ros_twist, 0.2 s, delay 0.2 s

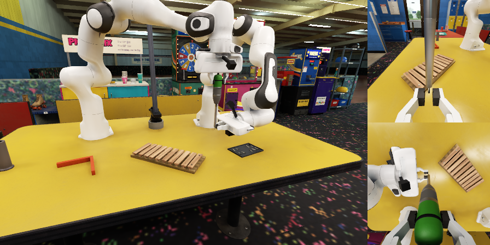R 459 195 337, -1 0 -100, 1 -100 0, 36. L 461 210 135, 0 -99 -11, -100 0 0, 12. Camera 1155 -175 401, -91 29 -30, 30 95 1

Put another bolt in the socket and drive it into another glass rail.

right_twist: {linear: {x: 0.006, y: -0.005, z: 0.027}, angular: {x: 0.00, y: 0.00, z: 0.00}}
right_gripper: {position: 0.000}
left_twist: {linear: {x: 0.002, y: 0.115, z: -0.025}, angular: {x: 0.55, y: -0.06, z: -0.55}}
left_gripper: {position: 0.012}
